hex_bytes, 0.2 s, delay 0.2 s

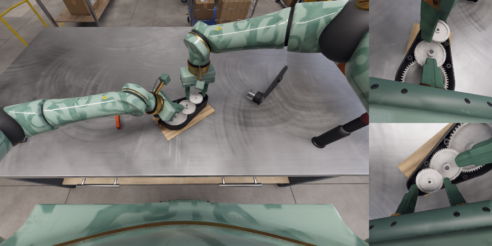R 44 433 380, 0 100 -1, -97 0 -22, 53. L -16 453 330, 59 70 40, 57 -1 -82, 0. Base. Head 0 60. Camera 1284, 0 87 50, 100 0 0

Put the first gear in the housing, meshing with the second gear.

7FA80080A8008008009AC800800800800800800FFF800800800800800
